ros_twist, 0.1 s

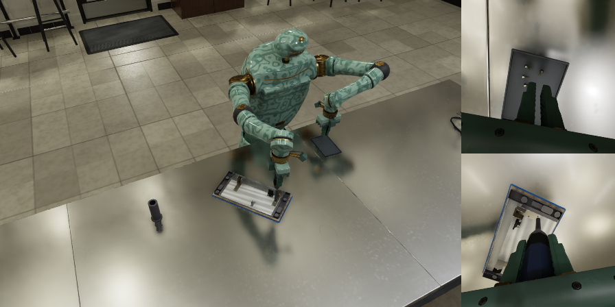R 701 -343 179, 0 0 -100, 97 -26 0, 30. L 429 103 55, -1 -1 -100, 7 100 -1, 9. Base. Camera 1472 -873 1192, -67 29 -68, 41 91 -2

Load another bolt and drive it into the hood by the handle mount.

right_twist: {linear: {x: -0.001, y: 0.002, z: -0.003}, angular: {x: 0.00, y: 0.00, z: 0.00}}
right_gripper: {position: 0.000}
left_twist: {linear: {x: -0.004, y: 0.002, z: -0.007}, angular: {x: 0.03, y: -0.04, z: -0.06}}
left_gripper: {position: 0.009}
cmd_vel: {linear: {x: 0.000, y: 0.000}, angular: {z: 0.00}}
